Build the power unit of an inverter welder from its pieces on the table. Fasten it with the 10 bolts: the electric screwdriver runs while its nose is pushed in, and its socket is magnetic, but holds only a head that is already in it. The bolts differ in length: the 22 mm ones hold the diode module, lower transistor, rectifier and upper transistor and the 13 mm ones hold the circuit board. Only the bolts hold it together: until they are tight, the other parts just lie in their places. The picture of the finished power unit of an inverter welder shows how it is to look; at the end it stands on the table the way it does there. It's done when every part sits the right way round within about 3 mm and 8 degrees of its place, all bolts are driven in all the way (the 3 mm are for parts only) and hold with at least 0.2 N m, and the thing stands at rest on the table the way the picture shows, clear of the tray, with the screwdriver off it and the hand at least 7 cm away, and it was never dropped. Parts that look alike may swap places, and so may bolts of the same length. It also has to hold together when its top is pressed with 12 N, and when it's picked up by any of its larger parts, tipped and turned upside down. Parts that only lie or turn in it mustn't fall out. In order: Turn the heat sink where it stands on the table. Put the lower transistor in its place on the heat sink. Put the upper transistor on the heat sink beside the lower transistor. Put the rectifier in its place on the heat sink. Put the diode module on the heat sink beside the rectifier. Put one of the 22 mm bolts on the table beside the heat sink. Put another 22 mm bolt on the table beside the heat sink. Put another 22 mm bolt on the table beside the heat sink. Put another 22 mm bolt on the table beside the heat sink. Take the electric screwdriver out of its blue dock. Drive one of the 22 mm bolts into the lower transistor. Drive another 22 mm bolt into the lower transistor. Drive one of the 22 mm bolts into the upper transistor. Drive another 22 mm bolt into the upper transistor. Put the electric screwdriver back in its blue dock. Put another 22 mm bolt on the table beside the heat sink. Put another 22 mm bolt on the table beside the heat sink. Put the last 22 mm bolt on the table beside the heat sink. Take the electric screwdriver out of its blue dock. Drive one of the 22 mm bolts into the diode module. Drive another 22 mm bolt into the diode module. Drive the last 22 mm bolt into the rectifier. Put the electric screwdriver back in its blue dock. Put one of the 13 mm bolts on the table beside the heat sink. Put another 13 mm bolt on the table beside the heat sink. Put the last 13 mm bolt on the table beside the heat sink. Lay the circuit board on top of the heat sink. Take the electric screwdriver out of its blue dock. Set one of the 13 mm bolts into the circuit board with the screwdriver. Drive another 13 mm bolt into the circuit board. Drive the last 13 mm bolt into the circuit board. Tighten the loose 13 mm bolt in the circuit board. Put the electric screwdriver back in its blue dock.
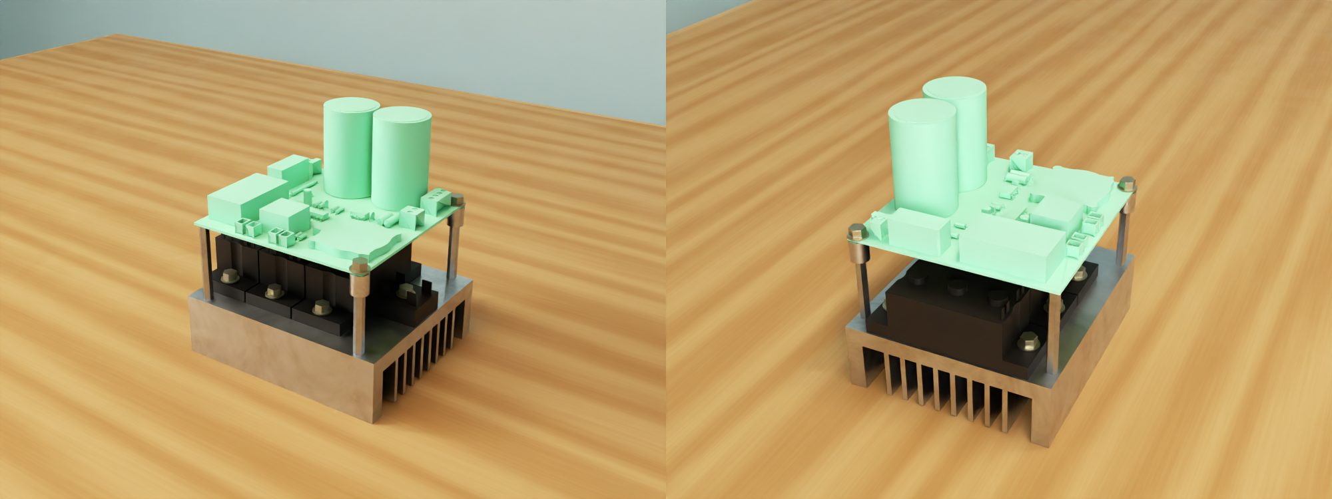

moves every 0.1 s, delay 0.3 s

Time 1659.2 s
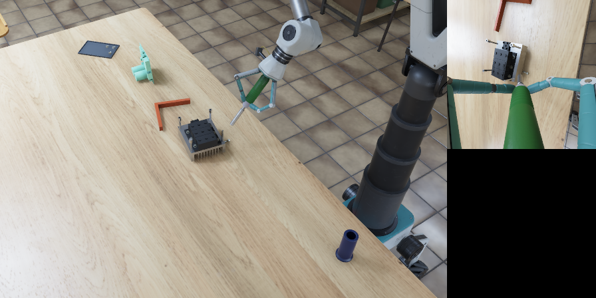C547 R518758533447582479584555502021t500483665i514509665m486508665e554655626

R523535505498492528500
R517530503498494522500
R512524501499497516500
R507517500499498510500m520488485
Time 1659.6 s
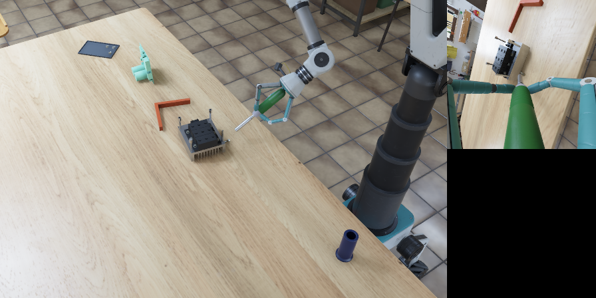C547 R526769536424557469558581509021t500483665i514509665m486508665e556671621

R504511500i481488486
R502505500500500503500
hold
hold
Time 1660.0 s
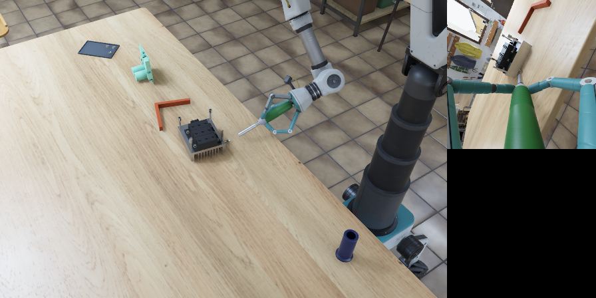C547 R530777537415539464538592510021t500483665i514509665m486508665e559686614

hold
hold
hold
hold
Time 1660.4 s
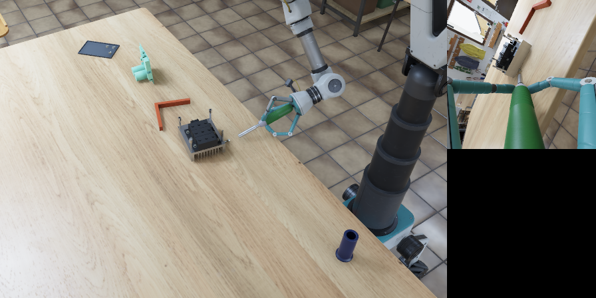C547 R530779537414536464535593510021t500483665i514509665m486508665e560688613

Ri481487486
hold
hold
hold
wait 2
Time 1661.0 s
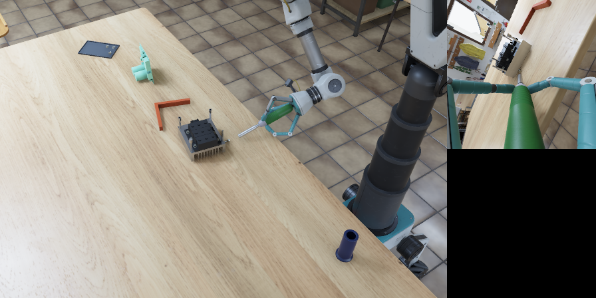C547 R530779537414537464536593510021t500483665i514509665m486508665e560688613

Rm520489485
hold
hold
Rm520488485
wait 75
Ri481487486
hold
hold
hold
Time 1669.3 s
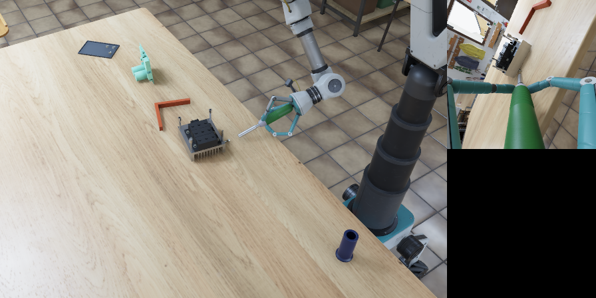C547 R530779537414537464536593510020t500483665i514509665m486508665e560688613

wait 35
R499500499
R495501499500500501500
R491504499499500502500
R488506498499500503500
R488506497
R490504496
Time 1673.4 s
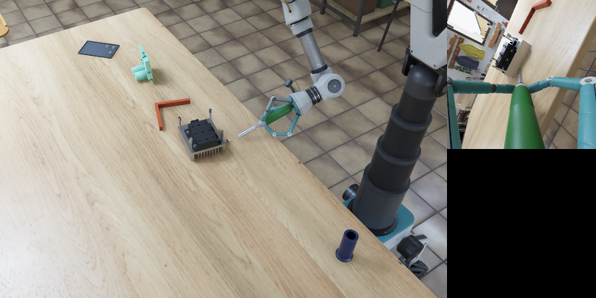C547 R529779537414536464535593510020t500483665i514508665m486508665e560688612

R492502497
R495500498
R497499499
hold
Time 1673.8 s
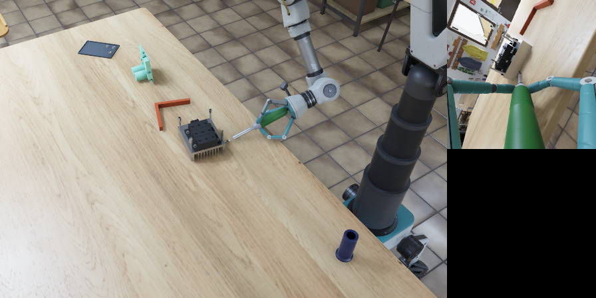C547 R525781536413533463532594509020t500483665i514508665m486508665e560690611

hold
hold
hold
hold
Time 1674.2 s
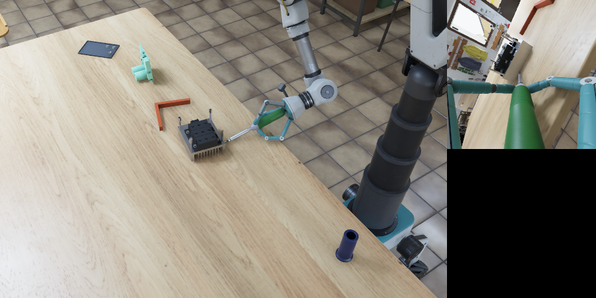C547 R523782535413533463533594509020t500483665i514508665m486508665e559689610

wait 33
Ri480487486
hold
hold
hold
hold
hold
hold
hold
hold
hold
hold
hold
hold
hold
hold
hold
hold
hold
hold
hold
hold
hold
hold
hold
hold
hold
hold
hold
hold
hold
hold
hold
hold
Rm519488485
hold
hold
hold
hold
hold
hold
hold
hold
hold
hold
hold
hold
hold
hold
hold
hold
hold
hold
hold
R501499499
R500499498
R499498498
R497498498
R497498498
R497498498
R497499498
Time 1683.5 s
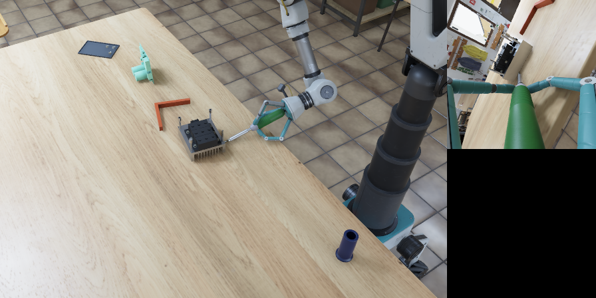C547 R523782535413533463533594509020t500483665i514508665m486508665e559690610

R497499498
R498500498
R499500498
hold
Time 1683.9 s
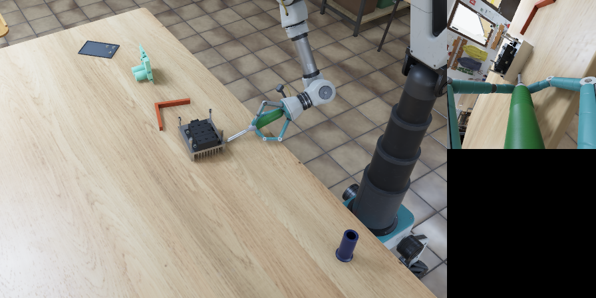C547 R521782535413533463533594509020t500483665i514508665m486508665e559689610

R500499499
Re496498499
hold
hold
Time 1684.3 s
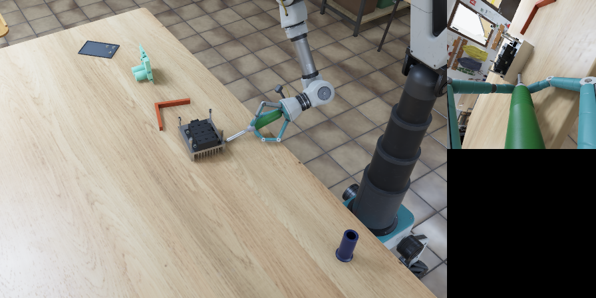C547 R520782534413533463532594509020t500483665i514508665m486508665e559690609

hold
hold
hold
hold
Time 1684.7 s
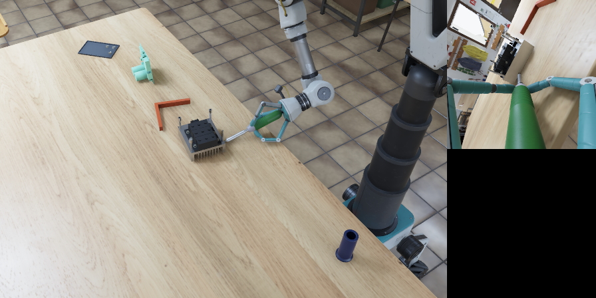C547 R520782534413533463532594509020t500483665i514508665m486508665e558690609

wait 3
R500498499
hold
R499497499
R498497499i479487485
R499497499
R502496500
